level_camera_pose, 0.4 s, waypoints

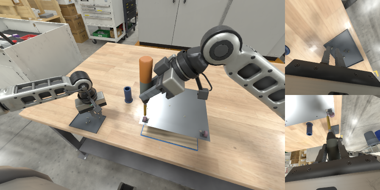R 10 248 255, -66 74 15, -23 -1 -97, 34. L -216 469 318, 0 100 0, -89 0 -45, 16. Base. Head 16 46. Camera 506, 0 72 70, 100 0 0
R502562314434574515477499403034 L446617330500600500411500455016 B500500500 E500500

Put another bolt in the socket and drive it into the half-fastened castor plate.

R502562314434574515477499403000 L446619329499600500411499455011 E501500
